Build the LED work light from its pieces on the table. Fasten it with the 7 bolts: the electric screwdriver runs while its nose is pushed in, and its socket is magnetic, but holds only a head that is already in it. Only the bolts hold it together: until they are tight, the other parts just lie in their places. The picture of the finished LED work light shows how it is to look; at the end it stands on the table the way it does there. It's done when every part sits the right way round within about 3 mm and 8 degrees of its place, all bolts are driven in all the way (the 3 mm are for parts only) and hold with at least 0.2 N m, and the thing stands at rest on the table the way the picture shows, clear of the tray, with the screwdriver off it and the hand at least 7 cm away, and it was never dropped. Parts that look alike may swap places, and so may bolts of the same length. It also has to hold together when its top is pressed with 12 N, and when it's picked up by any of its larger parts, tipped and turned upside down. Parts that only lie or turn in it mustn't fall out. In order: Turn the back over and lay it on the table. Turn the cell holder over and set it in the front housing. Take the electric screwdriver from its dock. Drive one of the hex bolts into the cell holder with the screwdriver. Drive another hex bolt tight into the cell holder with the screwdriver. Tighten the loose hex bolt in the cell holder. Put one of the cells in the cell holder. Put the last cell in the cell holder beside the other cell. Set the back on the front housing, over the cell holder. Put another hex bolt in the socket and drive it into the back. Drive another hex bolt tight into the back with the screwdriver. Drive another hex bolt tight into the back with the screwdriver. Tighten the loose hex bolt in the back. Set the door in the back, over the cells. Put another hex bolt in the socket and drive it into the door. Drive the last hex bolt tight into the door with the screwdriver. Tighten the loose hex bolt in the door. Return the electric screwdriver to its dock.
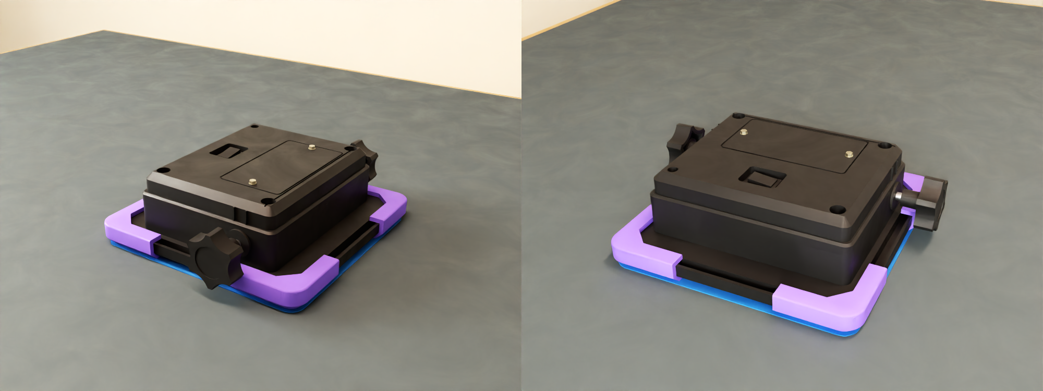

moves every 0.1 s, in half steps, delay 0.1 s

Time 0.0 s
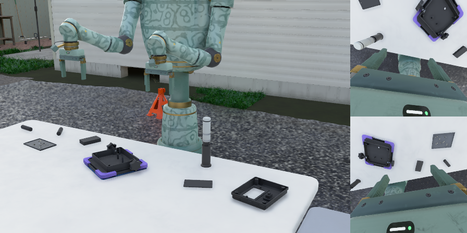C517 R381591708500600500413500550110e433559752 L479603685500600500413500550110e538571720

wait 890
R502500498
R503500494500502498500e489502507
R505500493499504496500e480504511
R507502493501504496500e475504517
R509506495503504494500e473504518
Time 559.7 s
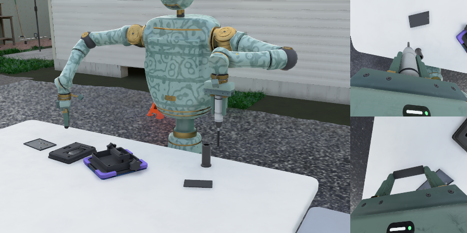C517 R356663762500600501519501402079e379562812 L539615642500600500413500549034e608563664

R569494427498490500500
R571492423498490500500
R572488421500492500500
R571488425500492500500
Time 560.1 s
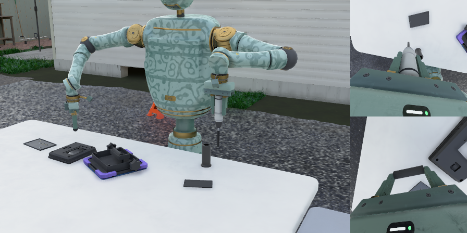C517 R371662746500600500526500403079e379570807 L539615642500600500413500549034e608563664

R569488425500490500500
R569488423500490500500
R569490423500490498500
R569494425500490498500e505546434
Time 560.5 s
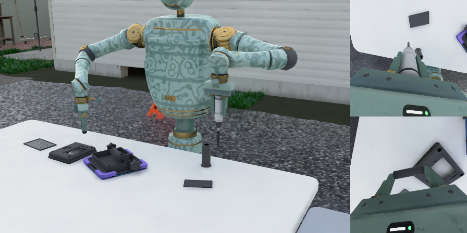C517 R385659730500600500532501405079e379581796 L539615642500600500413500549034e608563664

R569496425500492500500
R571494427498492500500
R574492430498490500500
R574492432500490500500
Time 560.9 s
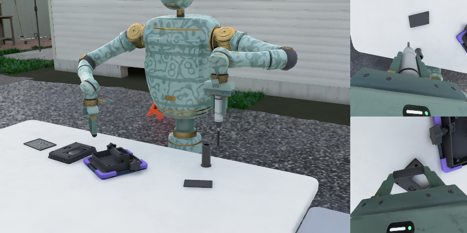C517 R400658714500600500539500408079e382590781 L539615642500600500413500549034e608563664

R574492430500490500500
R573492427498490500500
R573492425498492500500
R571492425500492500500
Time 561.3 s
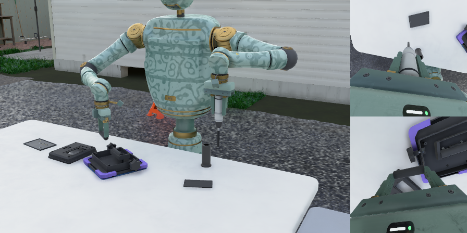C517 R416657699500600500545500411079e388596763 L539615642500600500413500549034e608564664

R569488427500490500500
R568488431498490500500
R563492436498492500500
R552506447498494500500
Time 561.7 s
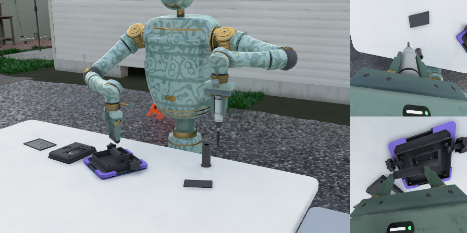C517 R430655684500600500551500414079e397598745 L539615642500600500413500549034e608563664

R538518461498496500500
R519526480
R505526495
hold
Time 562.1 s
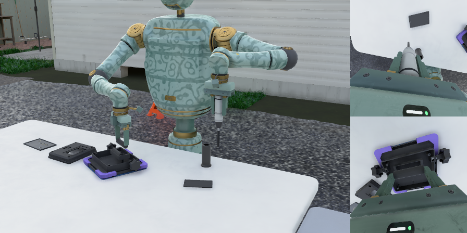C517 R437659676500600500553500415079e403600740 L539615642500600500413500549034e608563664

R497504504
hold
hold
hold
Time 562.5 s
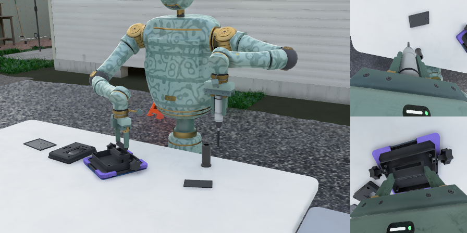C517 R437660677500600500553500415079e403601741 L539615642500600500413500549034e608563664

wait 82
R500502502504500503500
R500506502509500505500
R500510502513498508500
R501510504511498508500
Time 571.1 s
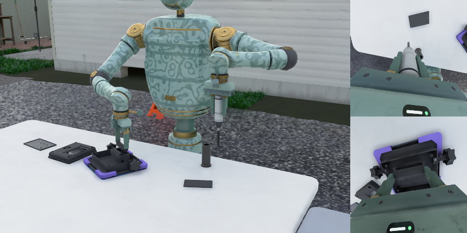C517 R436662677497600505553506416079e405600738 L539615642500600500413500549034e608563664

R499508504507500505500
R500508502
R500508498
R503506494
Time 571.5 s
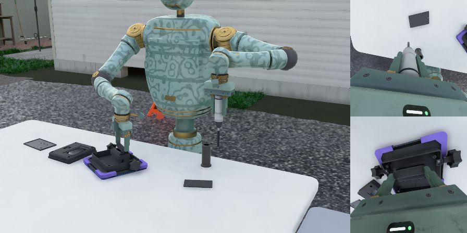C517 R437664677495599509553510416079e407600736 L539615642500600500413500549034e608563664

R503504494498500498500
R502504498493500495500
R502506500487500492500
R502508500487500492500
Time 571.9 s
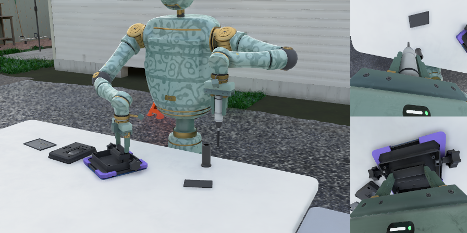C517 R437665676498600504553505415079e406601738 L539615642500600500413500549034e608563664

R502508500491500495500
R500510500
R502512500
R502512502
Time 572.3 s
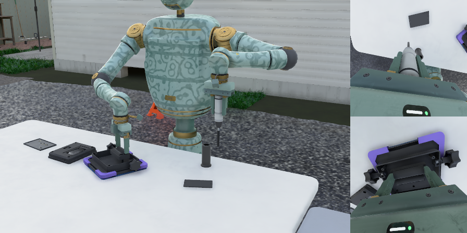C517 R437668677500600500553500415079e405603741 L539615642500600500413500549034e608563664

hold
hold
R500502500
hold
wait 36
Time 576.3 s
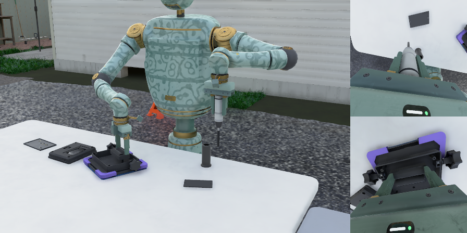C517 R437668677500600500553500415079e405603741 L539615642500600500413500549034e608563664

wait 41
R500500502
R500498502
hold
R500498502500500500514
R500498502500500500513
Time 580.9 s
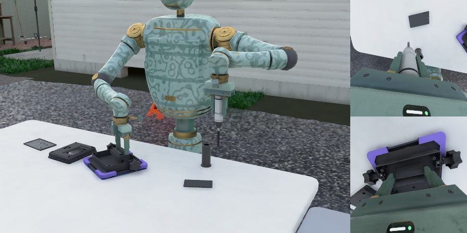C517 R437668677500600500553500415079e405603741 L539615642500600500413500549034e608563664

hold
hold
R500494500
R500484500
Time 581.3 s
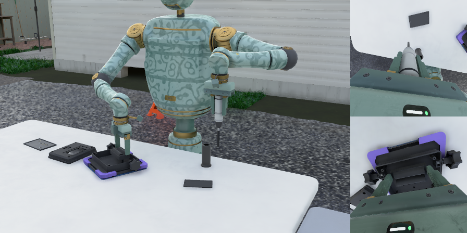C517 R437668677500600500553500415092e405603741 L539615642500600500413500549034e608563664

R500482500
R500490500
hold
hold
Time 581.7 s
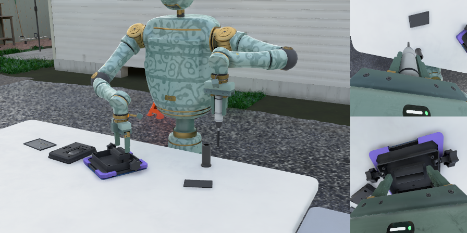C517 R437665677500600500553500415092e404602741 L539615642500600500413500549034e608563664

R502498502500500500460
R502498502500500500460
R500500500500500500460
R500500500500500500460
R500498500500500500460
